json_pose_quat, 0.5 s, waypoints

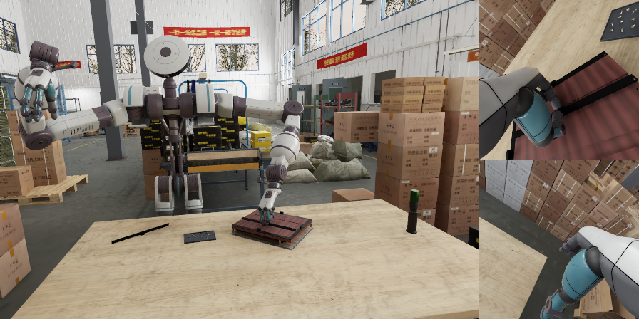R 619 -386 605, 0 0 -100, 100 0 0, 119, tips 21 -13 152, 30 130 154, 6 130 155. L 438 450 51, 0 11 -99, -81 58 7, 0, tips 24 -46 133, 28 -68 135, 9 -56 79. Base. Camera 1755 147 630, -97 13 -19, 14 99 -3
{"right": {"position": [0.619, -0.386, 0.605], "rotation": [0.001, 0.707, 0.708, 0.001], "gripper": 0.119, "thumb": [0.021, -0.013, 0.152], "index": [0.030, 0.130, 0.154], "middle": [0.006, 0.130, 0.155]}, "left": {"position": [0.438, 0.450, 0.051], "rotation": [0.024, -0.457, 0.888, 0.050], "gripper": 0.000, "thumb": [0.024, -0.046, 0.133], "index": [0.028, -0.068, 0.135], "middle": [0.009, -0.056, 0.079]}, "base": [0.000, 0.000, 0.000]}

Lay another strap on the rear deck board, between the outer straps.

{"left": {"position": [0.440, 0.449, 0.049], "thumb": [0.026, -0.054, 0.130], "index": [0.029, -0.061, 0.131], "middle": [0.009, -0.055, 0.079]}}
